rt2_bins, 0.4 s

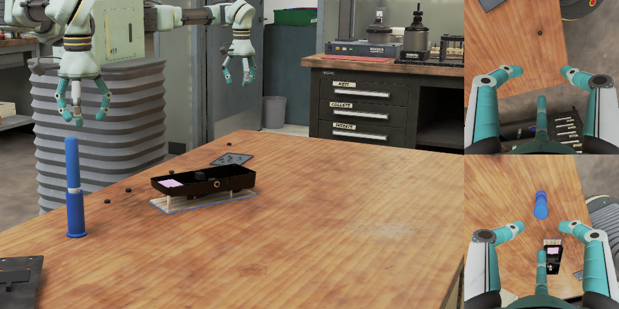R 462 -633 274, 0 1 -100, -50 87 1, 63, tips 0 -40 146, 34 20 147, -34 20 146. L 378 326 221, 0 0 -100, -98 -22 0, 70, tips 0 43 147, 37 -22 146, -37 -21 147. Base. Camera 1430 -1774 576, -44 86 -26, 89 46 0

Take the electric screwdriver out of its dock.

0 123 116 127 128 128 128 141 128 128 128 128 128 128 128 128 128 128 128 128 128 128 128 130 128 128 128 128 128 128 128 128 128 128 128 128
